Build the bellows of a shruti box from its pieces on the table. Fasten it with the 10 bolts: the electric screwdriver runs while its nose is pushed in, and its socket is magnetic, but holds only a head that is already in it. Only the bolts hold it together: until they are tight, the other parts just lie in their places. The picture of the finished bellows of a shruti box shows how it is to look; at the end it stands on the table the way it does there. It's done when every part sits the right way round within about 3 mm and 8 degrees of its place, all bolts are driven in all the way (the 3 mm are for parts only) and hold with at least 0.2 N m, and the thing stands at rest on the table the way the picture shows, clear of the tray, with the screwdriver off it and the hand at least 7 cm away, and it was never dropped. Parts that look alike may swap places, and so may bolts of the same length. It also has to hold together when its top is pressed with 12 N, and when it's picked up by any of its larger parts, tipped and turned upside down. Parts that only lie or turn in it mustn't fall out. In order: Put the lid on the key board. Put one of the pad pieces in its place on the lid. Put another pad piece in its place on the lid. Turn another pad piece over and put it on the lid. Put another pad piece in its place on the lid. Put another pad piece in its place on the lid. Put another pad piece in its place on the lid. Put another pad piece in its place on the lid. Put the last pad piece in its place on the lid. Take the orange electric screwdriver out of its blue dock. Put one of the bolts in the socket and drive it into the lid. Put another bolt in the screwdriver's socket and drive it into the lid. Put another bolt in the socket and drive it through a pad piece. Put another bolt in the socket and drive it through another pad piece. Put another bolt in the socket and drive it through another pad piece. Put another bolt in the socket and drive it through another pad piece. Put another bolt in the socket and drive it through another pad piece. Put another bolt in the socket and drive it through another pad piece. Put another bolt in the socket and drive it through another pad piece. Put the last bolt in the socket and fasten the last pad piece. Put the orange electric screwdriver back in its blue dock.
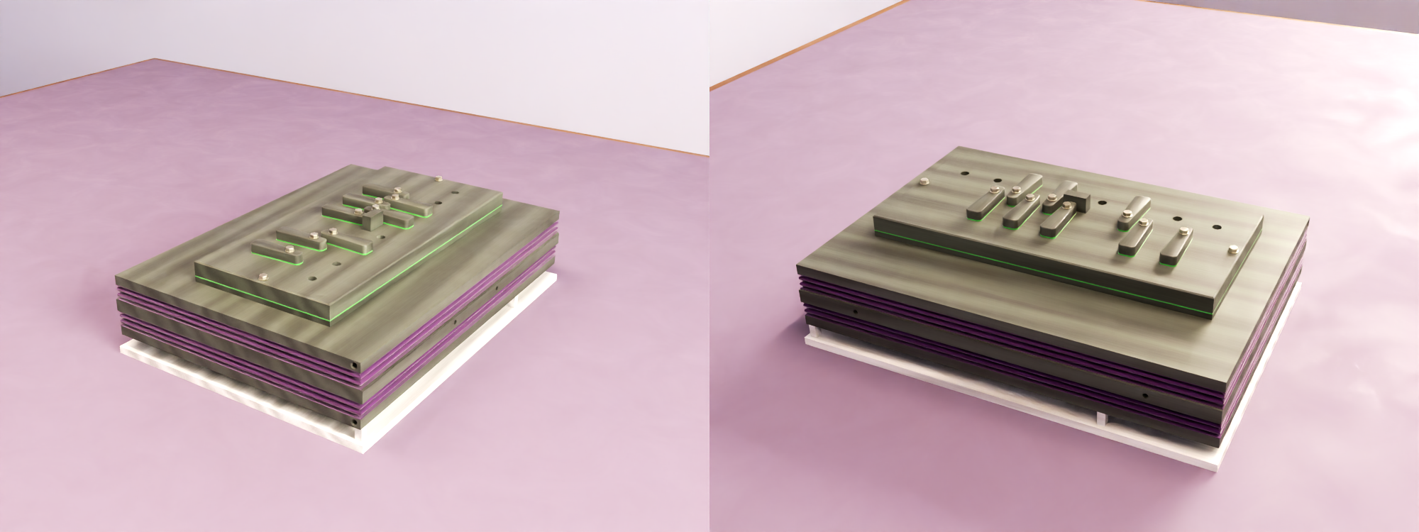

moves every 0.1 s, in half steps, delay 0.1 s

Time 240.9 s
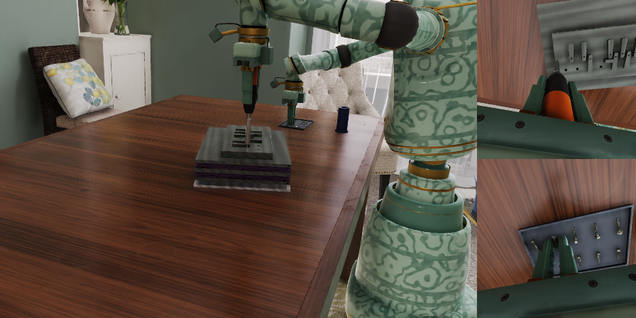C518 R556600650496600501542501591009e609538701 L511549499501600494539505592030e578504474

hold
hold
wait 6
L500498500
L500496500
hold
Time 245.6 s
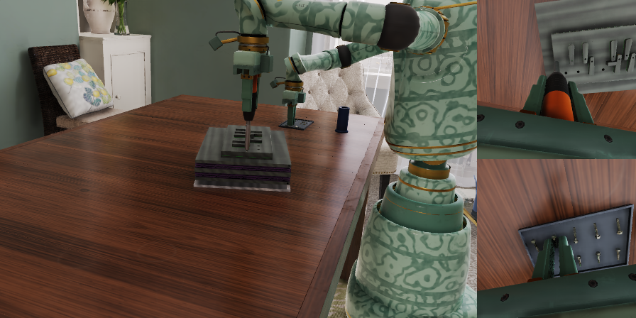C518 R556600650496600501542501591009e609538701 L511553499500600494539505592030e578505474

Re500504500 L500508500
Le500512500
Re506498493
Le502510499
Re504496494
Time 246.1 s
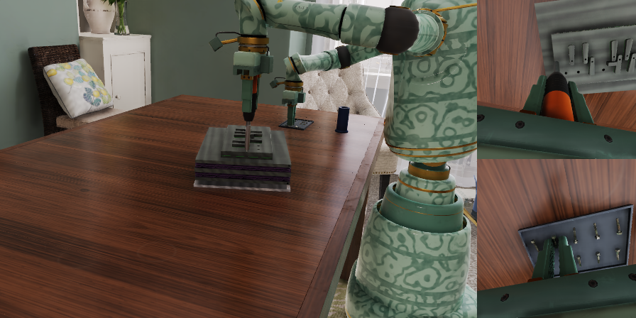C518 R556600651496600501542501591009e608539701 L511553499500600494539505592030e578506474

Le500512500
Re503498497
L502510499e502512499
Re505498496
Le500508500
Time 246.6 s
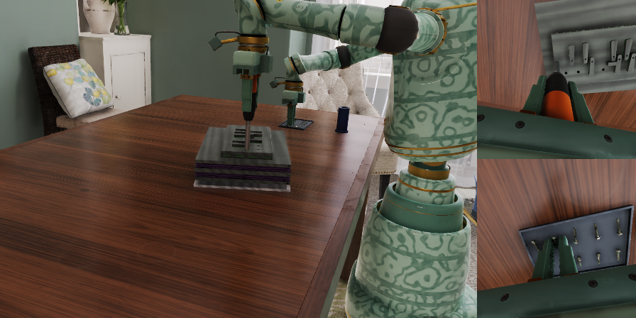C518 R556600651496600501542501591009e608539701 L511553499500600494539506592030e578506474

Re505498496
L500510500e500510500
Re503498497
L500510500e500508500
Re503498497
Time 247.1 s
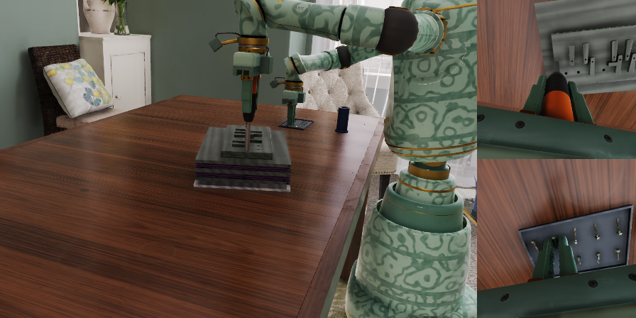C518 R556600651496600501542501591009e608539701 L511553499500600494539505592030e578507474

Le502508499
hold
L502510499
hold
R502502499500500500491
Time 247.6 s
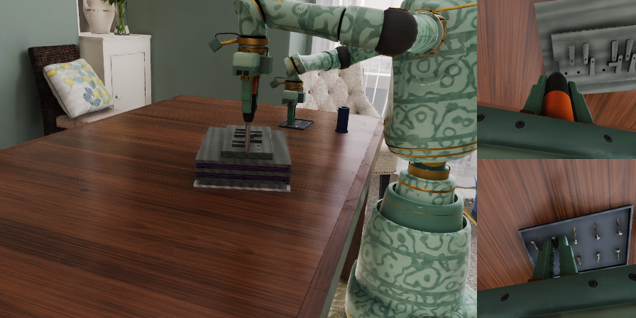C518 R556600651496600501542501591009e608539701 L511554499500600494539505592030e578507474

hold
L500508500
hold
R501498497
R500478496500500500500 L500508500
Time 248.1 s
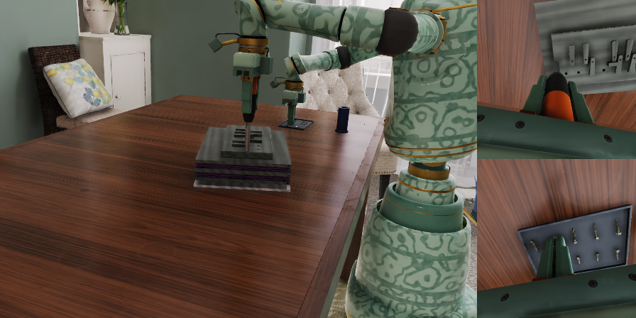C518 R556600651496600501542501591002e608539701 L511554499500600494539505592030e578507474

R496456491501498506500
R480446474503494525500
R461452458502490543500 L502508499
R447462445504486557500
R440470440507484563500
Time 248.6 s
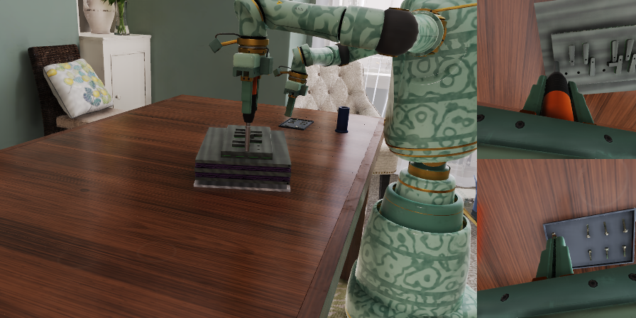C518 R549590643469595502534509593002e607537701 L511554499500600494539505592030e578507474

R439474438508484567500
R440472441511484568500
R441470439513484567500
R445466437513486567500 L500508500
R450464437515490568500
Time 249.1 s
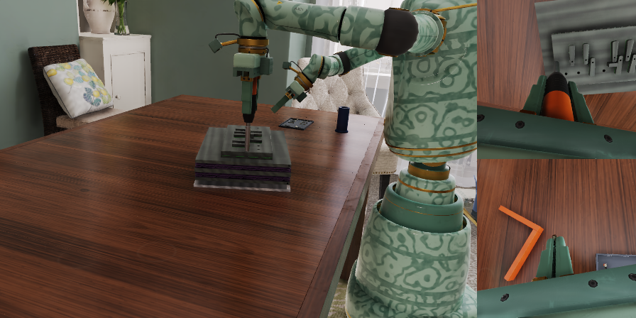C518 R534584629426567503516513598002e606544695 L511554499500600494538505592030e578507474

R453462440515492568500e487524453
R458468442515492561500
R468474449514492551500
R478482462511496539500
R485486476508498527500
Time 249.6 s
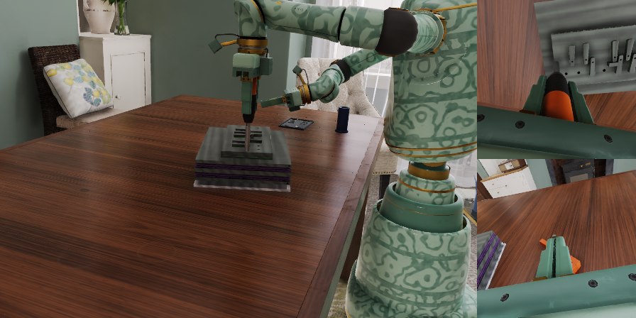C518 R522575615402521503504505600002e603551682 L511554499501600494539505592030e578507474

R489492485506498517500e492498482
R491494489503500512500
R492496493501500508500
R496498495502500505500 L502508499
hold
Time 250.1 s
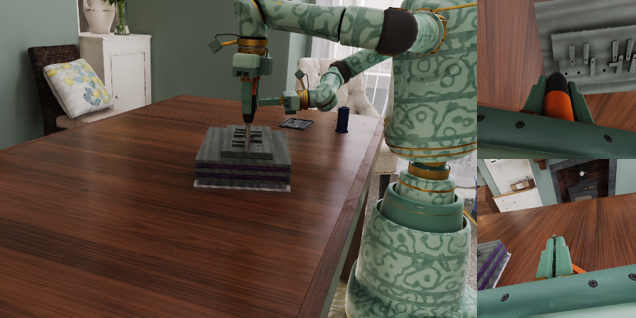C518 R520573612400507503503502600002e602551677 L511554499500600494539505592030e578507474

hold
hold
L500508500
hold
hold
hold
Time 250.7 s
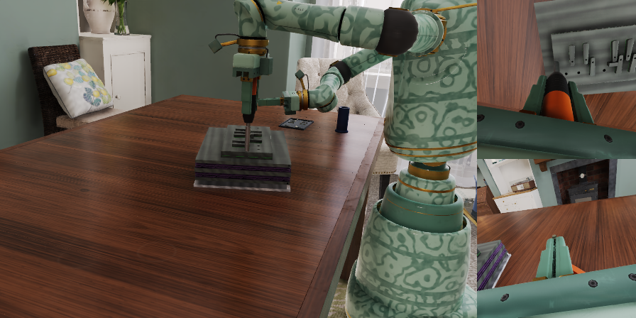C518 R519573612400506503503501600002e602551677 L511554499500600494539505592030e578507474

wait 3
L502502499
L502492499
L502478499
L500464500
L503450516
L507452549
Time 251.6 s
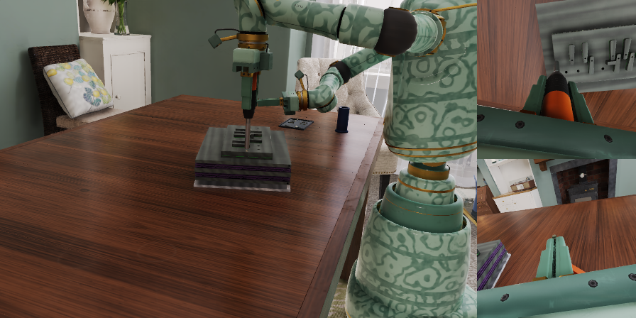C518 R519573612400506503503501600002e602551677 L511550499501600494539505592030e578507474

L512462580
L514478599
L516486607
L513488611
L512488609
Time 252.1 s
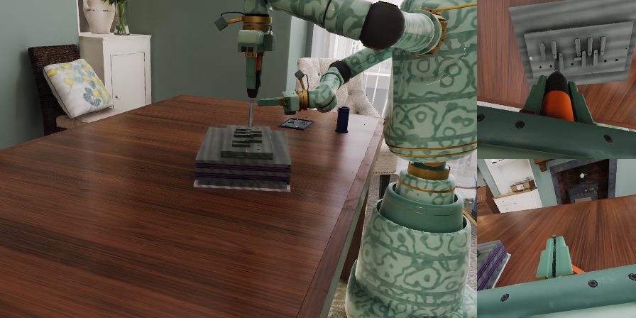C518 R519573612400506503503501600002e602551677 L514542519500600494539506592030e571504479

L511486607
L511484607
L510486605
L511488607e456474557
L511486607
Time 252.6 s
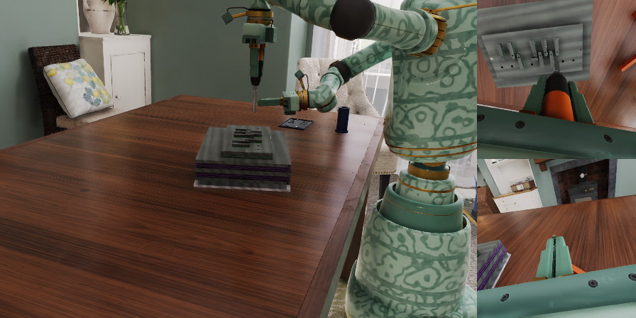C518 R519573612400506503503501600002e602551677 L517539550501600494539506592030e557499494

L511484607
L510486605
L507486607
L507486607
L509488608
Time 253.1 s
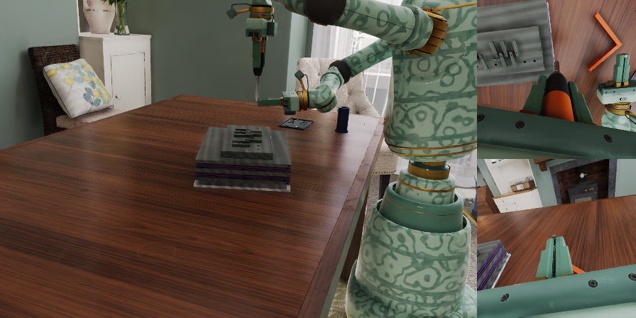C518 R519573612400506503503501600002e602551677 L519536575501600493539506592030e549494509

L510492610
L510496605
L511502596
L510502579
L505500559
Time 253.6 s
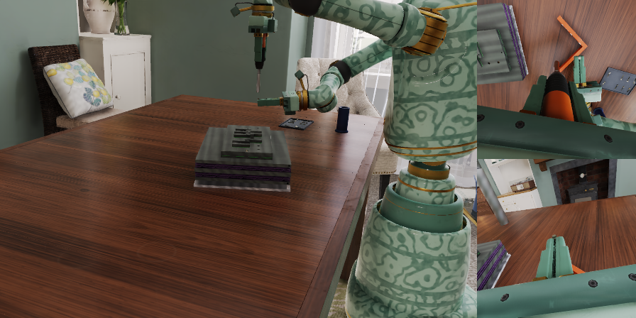C518 R519573612400506503503501600002e602551677 L522536605501600493539506592030e543490537

L503496540
L502496528
L501496517
L502496510
L502496504
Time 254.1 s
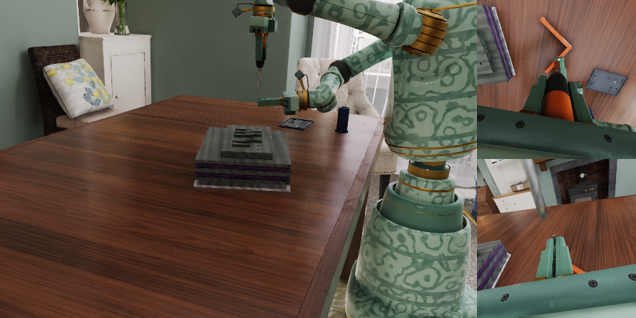C518 R519573612400506503503501600002e602551677 L522536614500600494539506592030e543489544

L501496502
hold
hold
hold
L502498499
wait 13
R500490500
R499482498
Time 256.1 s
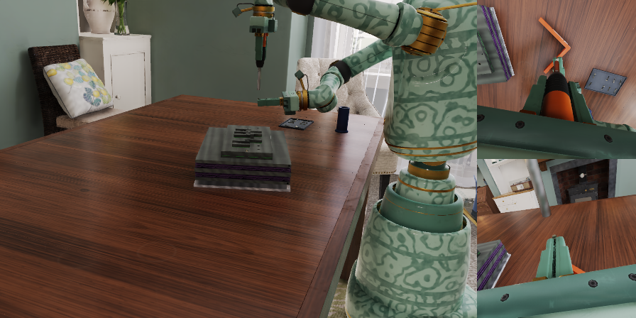C518 R519573612400506503503501600002e602551677 L522535614500600494539505592030e543489544

R499476498
R499476498
R499480498
R499484498
R500486500
